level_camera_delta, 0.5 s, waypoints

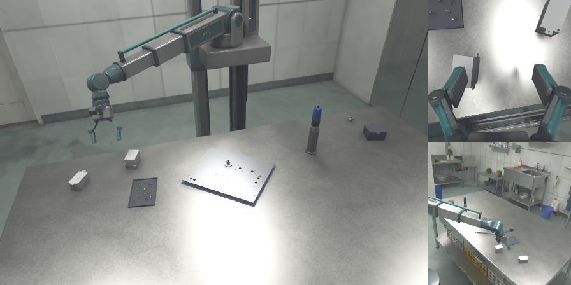R -451 700 1053, 8 88 -47, -100 5 -7, 86. Base. Camera 831, -2 57 82, 100 4 0

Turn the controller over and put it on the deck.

R490533511497479506500
